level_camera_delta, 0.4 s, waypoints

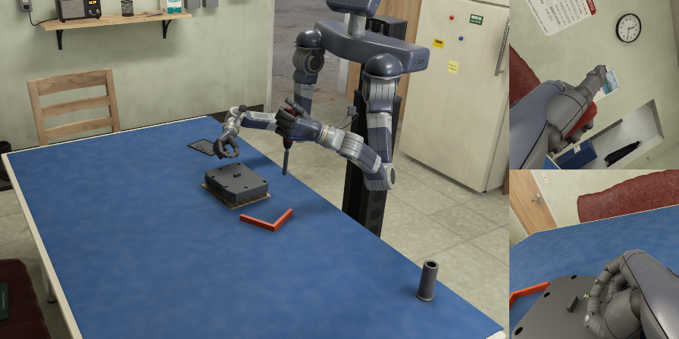R -65 865 1781, 41 52 -75, -81 -17 -56, 0, tips 18 40 106, 19 52 108, 6 44 67, -10 42 59, -21 40 54. L 81 536 1452, -71 -35 61, 60 15 79, 0, tips 68 -94 79, 22 -49 91, 5 -38 82, -11 -33 70, -27 -41 74. Base. Camera 1728, 1 45 89, 100 -2 0

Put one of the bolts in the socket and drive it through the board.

R525484431486502484500t503516490i504484487m500501498r500500500l500501499 L473483533503511502501t496499501i500502495m500499493r500499496l500500497 B500500500
